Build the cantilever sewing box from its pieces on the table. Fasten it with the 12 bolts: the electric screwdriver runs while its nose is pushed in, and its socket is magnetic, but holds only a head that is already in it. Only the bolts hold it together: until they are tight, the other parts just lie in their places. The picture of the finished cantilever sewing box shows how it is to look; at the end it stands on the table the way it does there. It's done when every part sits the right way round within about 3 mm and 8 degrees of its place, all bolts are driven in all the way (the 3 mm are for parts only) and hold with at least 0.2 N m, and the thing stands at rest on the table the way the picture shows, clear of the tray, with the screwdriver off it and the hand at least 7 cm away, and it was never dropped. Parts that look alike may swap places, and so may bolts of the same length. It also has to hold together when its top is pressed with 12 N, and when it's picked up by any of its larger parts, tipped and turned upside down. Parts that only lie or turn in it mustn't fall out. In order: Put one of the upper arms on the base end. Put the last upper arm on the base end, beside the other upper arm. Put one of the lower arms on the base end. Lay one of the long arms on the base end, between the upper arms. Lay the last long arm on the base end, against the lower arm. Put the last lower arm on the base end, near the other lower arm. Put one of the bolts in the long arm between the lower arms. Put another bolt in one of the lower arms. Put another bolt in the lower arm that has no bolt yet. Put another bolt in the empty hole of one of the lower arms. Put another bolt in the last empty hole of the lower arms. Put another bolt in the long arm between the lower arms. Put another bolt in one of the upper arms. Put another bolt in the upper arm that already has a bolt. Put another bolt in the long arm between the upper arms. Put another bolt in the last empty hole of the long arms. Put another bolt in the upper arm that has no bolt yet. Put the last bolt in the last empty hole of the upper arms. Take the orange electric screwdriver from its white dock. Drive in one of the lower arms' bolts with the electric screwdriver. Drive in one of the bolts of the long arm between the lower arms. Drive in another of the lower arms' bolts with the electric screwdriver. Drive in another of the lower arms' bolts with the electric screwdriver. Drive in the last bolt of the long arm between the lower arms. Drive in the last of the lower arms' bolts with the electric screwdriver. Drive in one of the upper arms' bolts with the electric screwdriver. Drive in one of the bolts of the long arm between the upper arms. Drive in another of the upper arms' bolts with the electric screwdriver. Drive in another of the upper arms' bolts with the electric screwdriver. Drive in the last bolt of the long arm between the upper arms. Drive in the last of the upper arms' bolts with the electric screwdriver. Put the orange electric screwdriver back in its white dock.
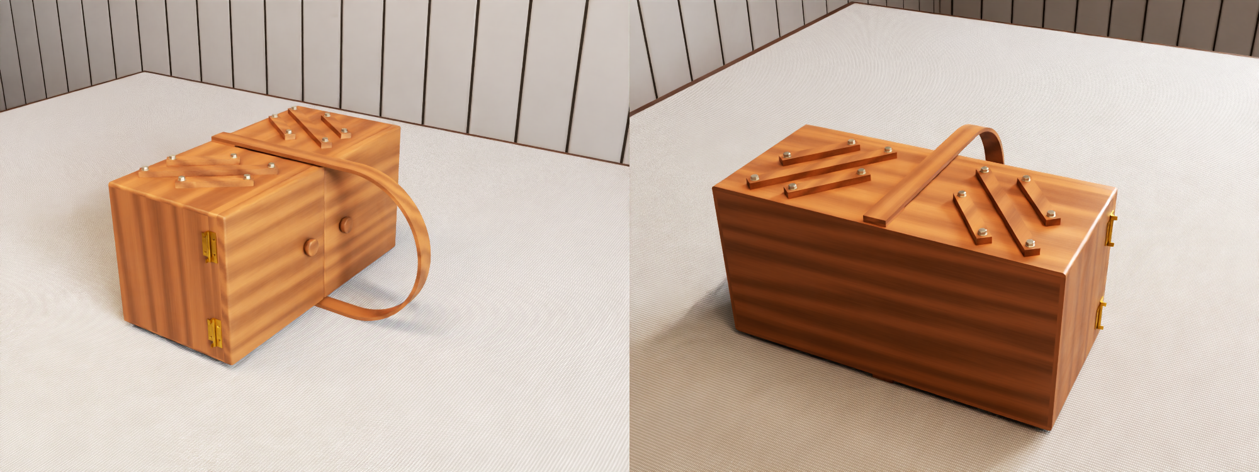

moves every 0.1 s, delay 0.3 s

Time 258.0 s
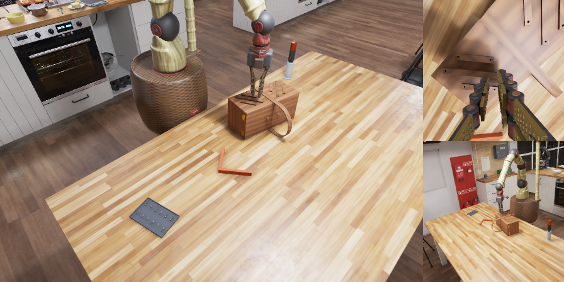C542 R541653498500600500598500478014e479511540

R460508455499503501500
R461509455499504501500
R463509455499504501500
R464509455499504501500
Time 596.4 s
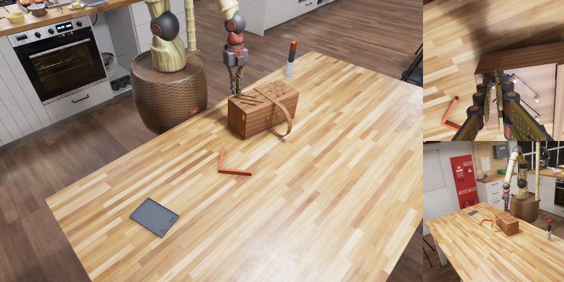C542 R523658511504599490591501542006e466506551

hold
hold
hold
hold
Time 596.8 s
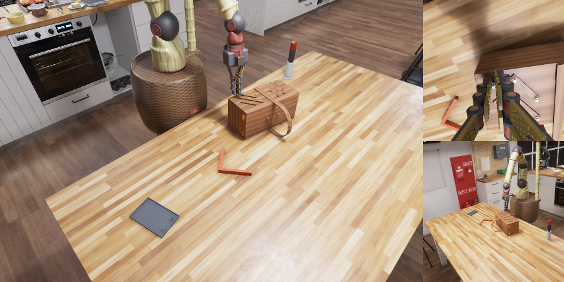C542 R523658511504599490591501542006e466506551

hold
hold
R498498501
R497497501
R498496501
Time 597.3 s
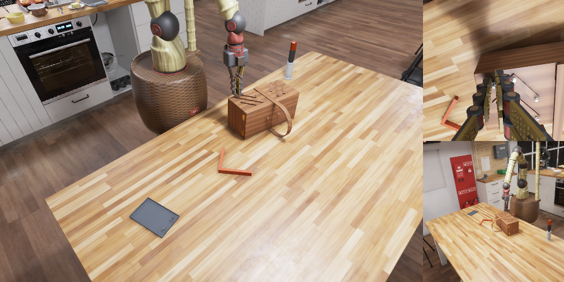C542 R523658511504599490591500542006e466506551

hold
R499498500
hold
hold
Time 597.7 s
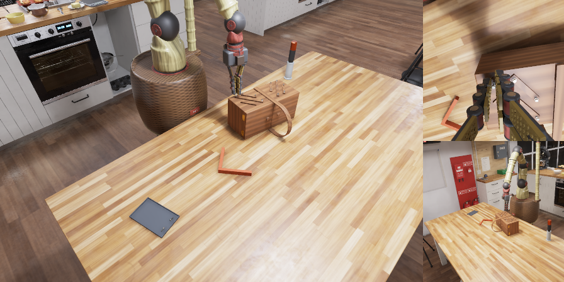C542 R523657512504599490591500542006e466506551

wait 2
R498498500
hold
R498499500
hold
R498500501
hold
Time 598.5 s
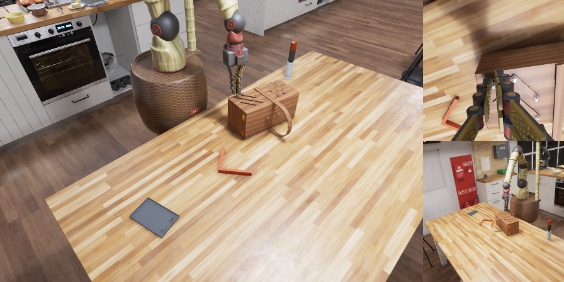C542 R523657511504599490591500542006e465506551

R498500500
R499500500
R498501500
R498501500
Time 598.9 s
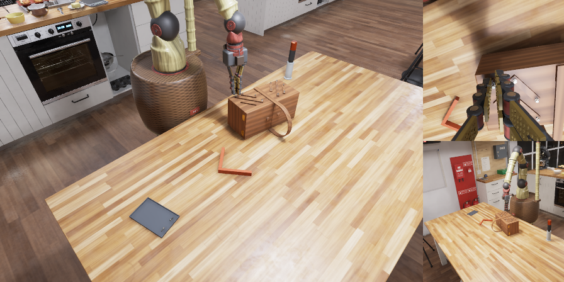C542 R523658512504599490591501542006e466506551

R498501500
R498501500
R498501500
R498501500
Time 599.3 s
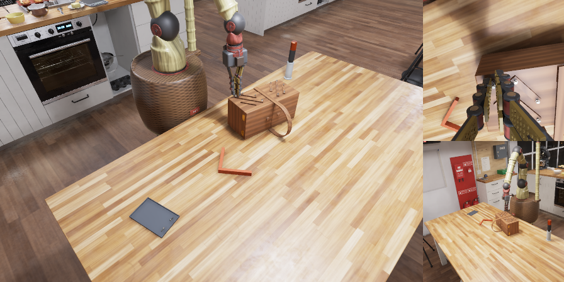C542 R523658512504599490591500542006e466506551

R498501500
R498501500
R498501500
R498501500
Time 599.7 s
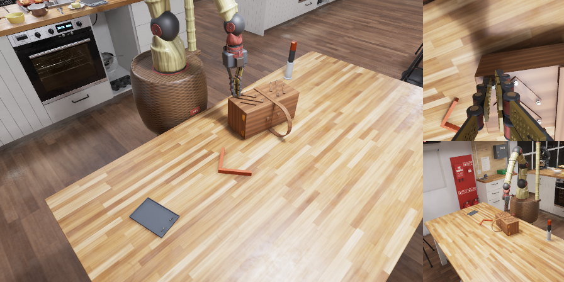C542 R523659512504599490591500542006e467507550

hold
R499499500500500500500
R498499499
hold
hold
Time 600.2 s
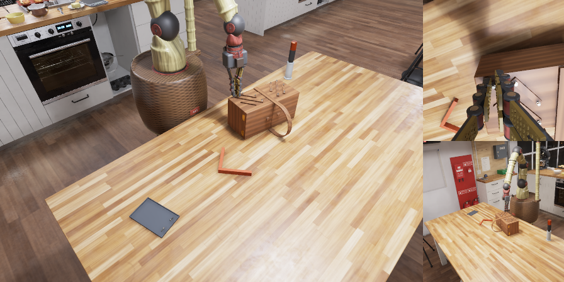C542 R523660512504599490591500542006e467507550

hold
hold
hold
R498499499500500500514
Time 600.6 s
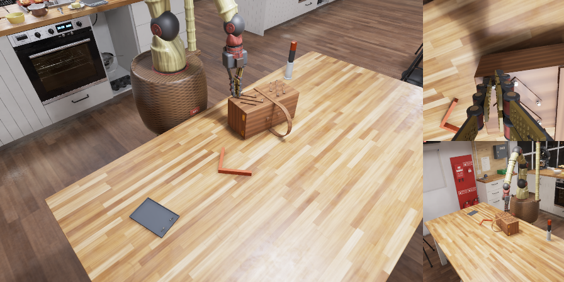C542 R523660512504599491591500542006e467507550

R498499499500500500507
hold
hold
hold
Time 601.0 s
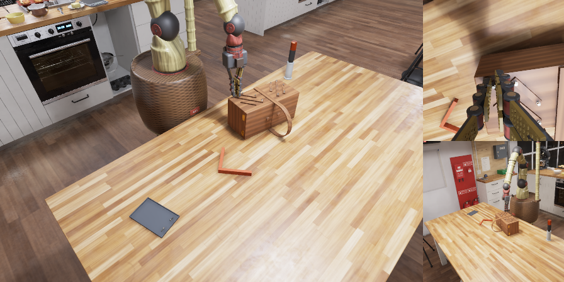C542 R523660512505599491591500542006e467507550

hold
hold
hold
hold
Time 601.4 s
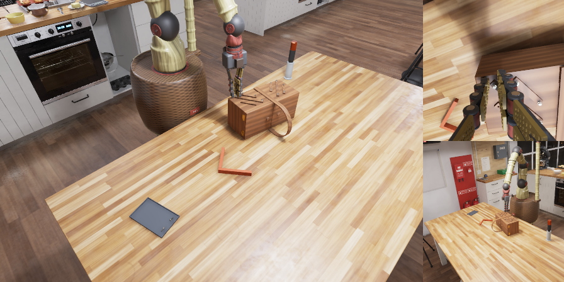C542 R522660511504599491591500542013e467507550

hold
hold
hold
hold
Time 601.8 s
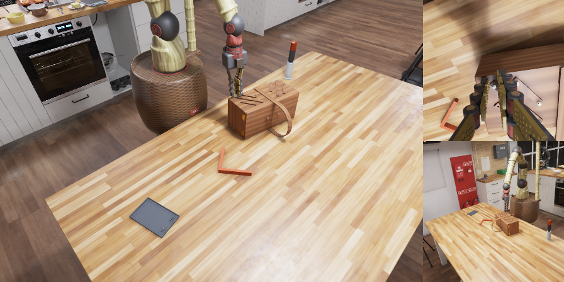C542 R522660511504599491591500542013e467507550

hold
hold
hold
hold
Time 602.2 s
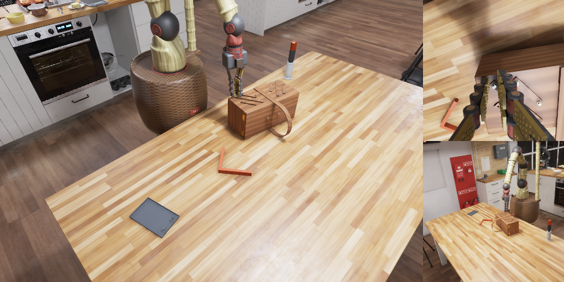C542 R522660511504599491591500542013e467507550

hold
hold
hold
hold
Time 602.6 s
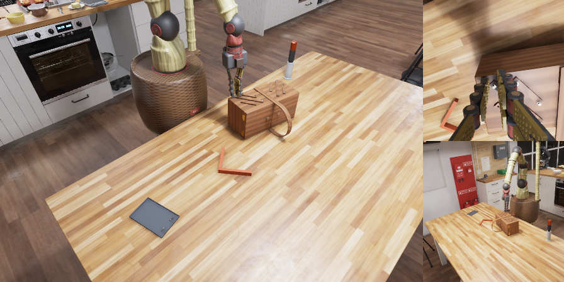C542 R522660511504599491591500542013e467507550

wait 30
R499497500
R498495500
R497491499500499500500
R495487496500498500500
R493484490500495501500
R489487480500491501500
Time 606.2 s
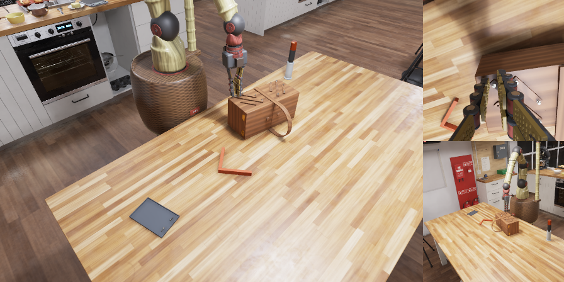C542 R522658511504599491591500542013e466506551

R485493470500486502504
R480501460500482502500
R476508454500479503500
R473513452500478503500
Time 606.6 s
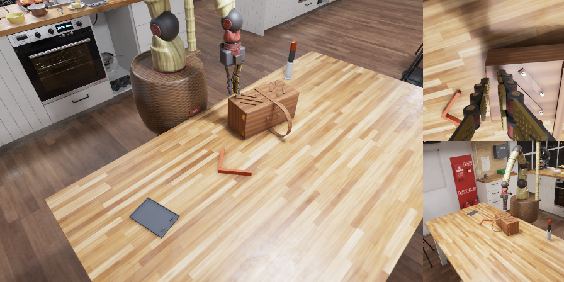C542 R519654506505600491586501550013e463505551

R472514452500477502504
R472514450500477502497
R473514448499477502500
R475513449499477503500
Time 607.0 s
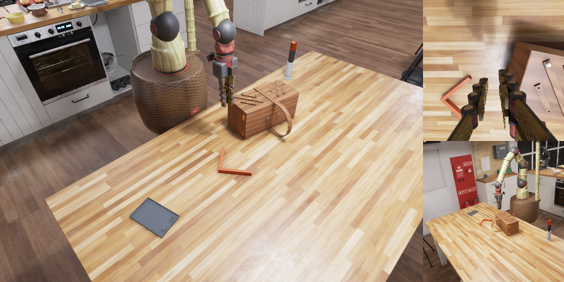C542 R511658487504600494568502573018e465507542

R476512451499477502500
R477509451499477502500
R477509450499477502500
R477511450499477502500
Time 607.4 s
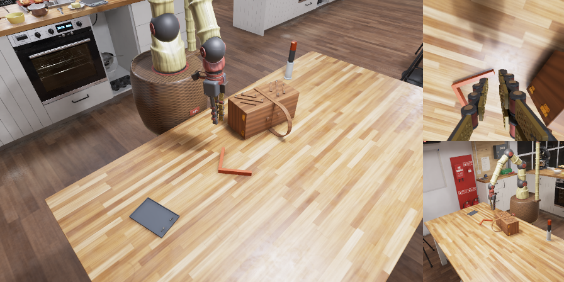C542 R501664467503600497541502591015e467512527

R477514450499477502500
R476514450499477502500
R475513451499477501500
R475513452499477501500
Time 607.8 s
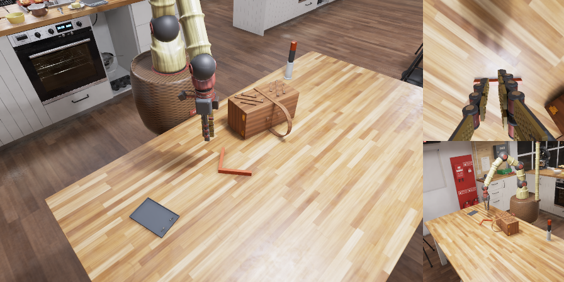C542 R492668446503600498510501599015e466518513

R476514452499477501500
R477515451499477502500
R476515451499477501500
R475514452499478501500
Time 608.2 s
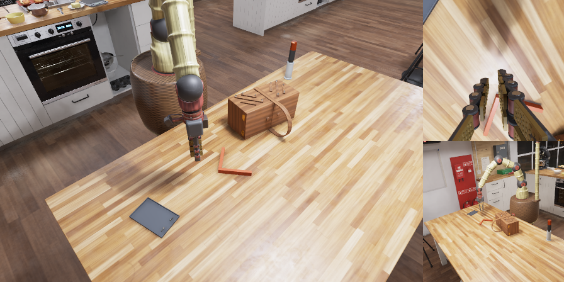C542 R483674426503600500478501598015e463527498

R474513453499478501500
R474513453499477501500
R474514453499477501500
R475515453499477501500
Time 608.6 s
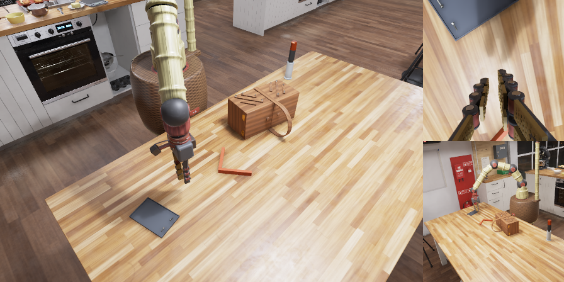C542 R472681404502600501446500584015e458541480

R477516455499478501500
R480516460499481500500
R485515468499485500500
R491514479499490500500
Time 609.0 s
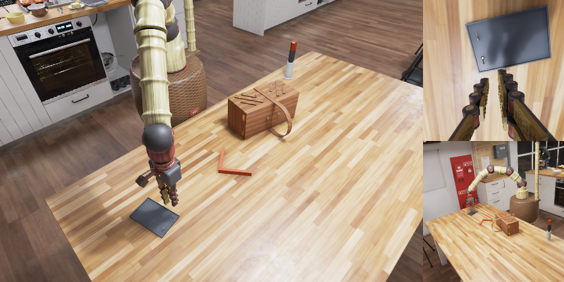C542 R463687387501600502424499565015e455552471

R496512489
R500508496499498501500
R501503499
hold
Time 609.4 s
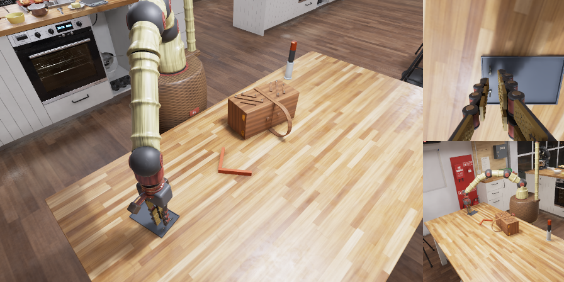C542 R457695374501600503413499550015e451567462

hold
hold
hold
hold
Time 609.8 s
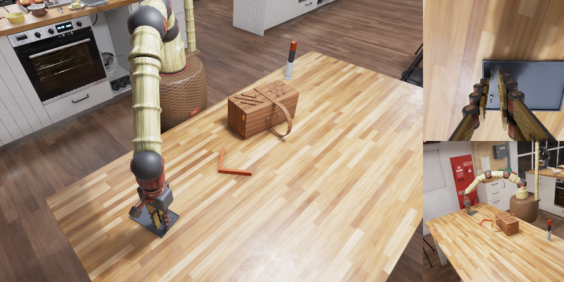C542 R457696374500600502413499549015e452568461

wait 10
R500499502499500500496
hold
hold
R501499501500500499506
R501501501500499499500
R501502501
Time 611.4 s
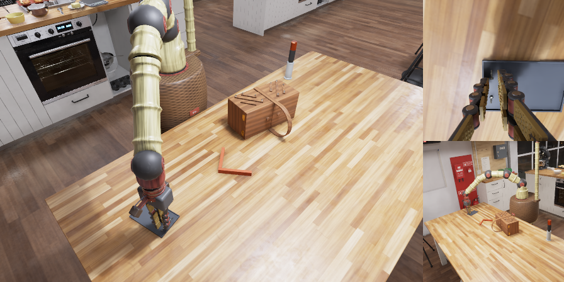C542 R457696374500600501413500549015e452568462

R501501501
R501501501
hold
R499499502
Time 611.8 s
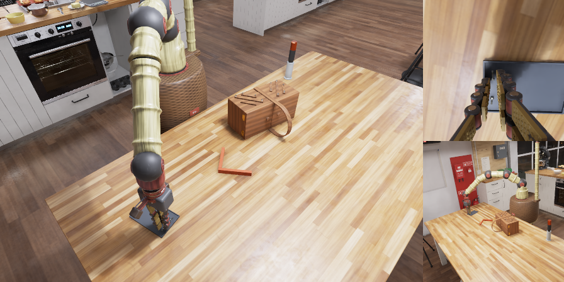C542 R458697374501600501413500548011e451569461

hold
R498498502
R498498502
R498498502
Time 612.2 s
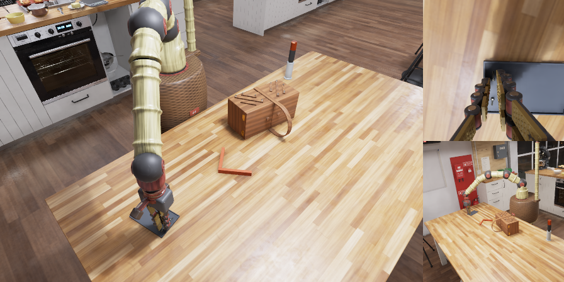C542 R458698374501600501413500548011e452570461

R498498502
hold
R500498502
R501499502
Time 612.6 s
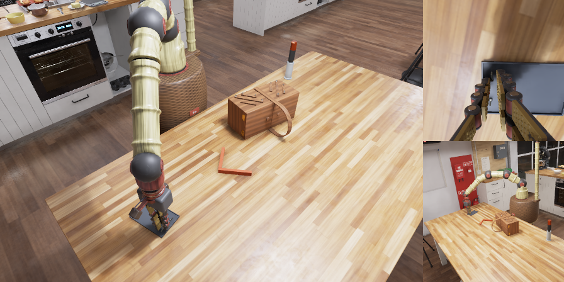C542 R457698374501600501413500548011e451569461

R500499502
R499500502
R499500502500500500489
hold
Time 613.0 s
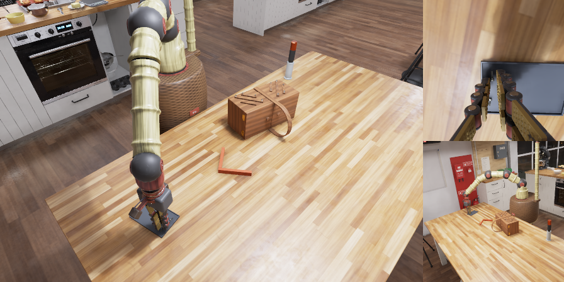C542 R457698374501600501413500548011e451569461

hold
hold
hold
hold
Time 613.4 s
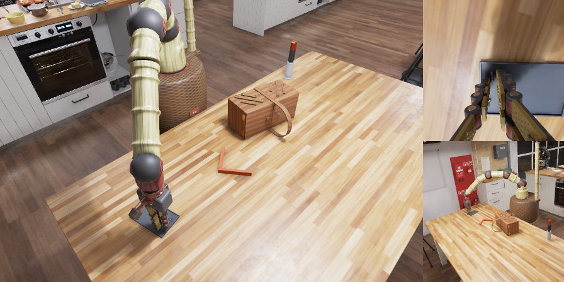C542 R457699374501600502413500548011e451570461

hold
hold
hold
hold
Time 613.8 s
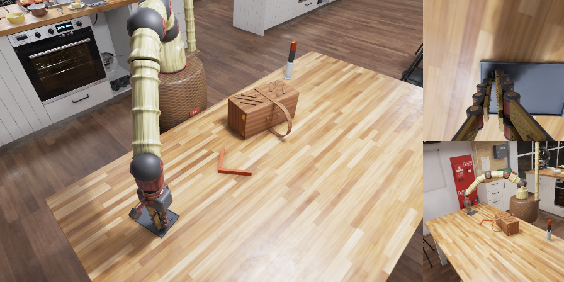C542 R457699374501600502413500548006e451570461

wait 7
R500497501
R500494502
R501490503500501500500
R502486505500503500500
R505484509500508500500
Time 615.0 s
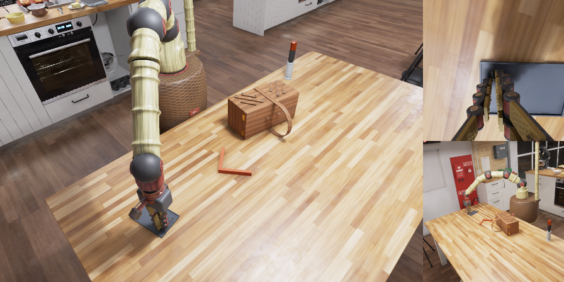C542 R457699374501600502413500548006e451570461

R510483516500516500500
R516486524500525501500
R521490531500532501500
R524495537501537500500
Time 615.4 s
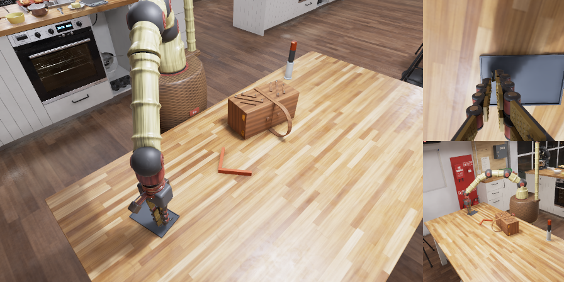C542 R458694377501600501417500555007e451566463

R524497539501540499500
R522497539501541500500
R522496539500540500500
R523495539500540500500
